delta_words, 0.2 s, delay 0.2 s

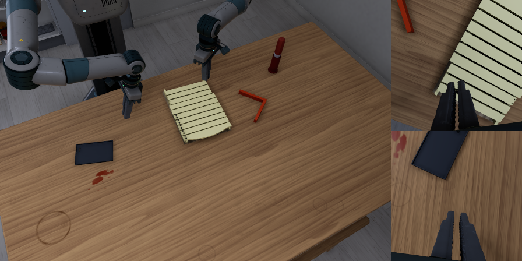R -262 1043 797, -23 97 -13, -43 2 90, 11. L 62 1006 975, 0 100 0, -53 1 -85, 6. Base. Camera 1133, 2 82 57, 100 -2 0

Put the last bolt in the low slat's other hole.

R left 95 down 10 near 59 tipnear 3 ccw 2 tipleft 7 L left 79 down 37 near 46 tipaway 0 close 3
